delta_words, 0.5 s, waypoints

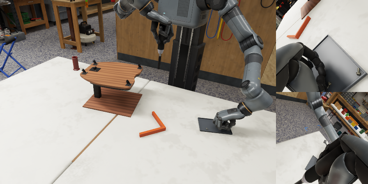R 112 266 851, 9 100 -2, 99 -9 -8, 14, tips 6 32 121, 25 65 124, 6 59 123, -14 43 57. L 414 639 686, -3 100 -8, 98 2 -21, 0, tips 17 -40 107, 24 -52 109, 6 -44 68, -13 -42 60. Base. Camera 1406, 1 54 84, 100 -2 0

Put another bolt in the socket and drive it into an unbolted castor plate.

R up 1 close 14t510531487i499484494m500488493r500499500 L up 15 open 1t501497499i500504498m500500499r500499499 B500500500
